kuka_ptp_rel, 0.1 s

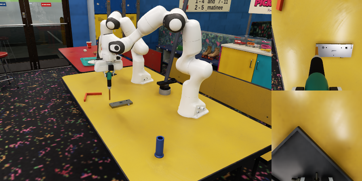R joints -3 31 -44 153 80 21 -11, 213 -676 16, 0 0 -100, -93 36 0, 12. L joints -10 15 51 120 -15 51 -41, 504 2 240, 1 0 -100, -100 1 -1, 34. Camera 1015 1326 711, -45 -81 -39, -88 48 1

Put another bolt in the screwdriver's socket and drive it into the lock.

R: PTP_REL {A1 0.00, A2 -0.14, A3 -0.30, A4 0.05, A5 -0.40, A6 0.06, A7 0.10}
L: GRIP(0.3)
